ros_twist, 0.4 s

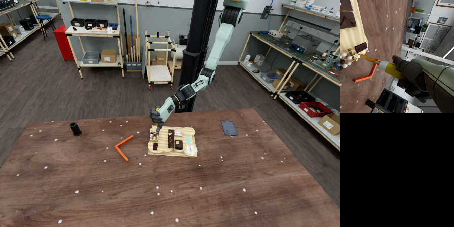R -4 -747 981, -82 -39 -42, 46 -88 -10, 0, tips 80 114 95, 28 40 85, 7 38 70, -16 37 60. Base. Camera 408 -1215 1592, -37 64 -68, 82 57 9

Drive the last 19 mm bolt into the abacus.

twist: {linear: {x: -0.014, y: -0.022, z: -0.047}, angular: {x: -0.04, y: 0.06, z: 0.01}}
gripper: {position: 0.000}
thumb: {thumb_x: 0.000, thumb_y: 0.000, thumb_z: 0.000}
index: {index_x: 0.000, index_y: 0.000, index_z: 0.000}
middle: {middle_x: 0.000, middle_y: 0.000, middle_z: 0.000}
ring: {ring_x: 0.000, ring_y: 0.000, ring_z: 0.000}
cmd_vel: {linear: {x: 0.000, y: 0.000}, angular: {z: 0.000}}
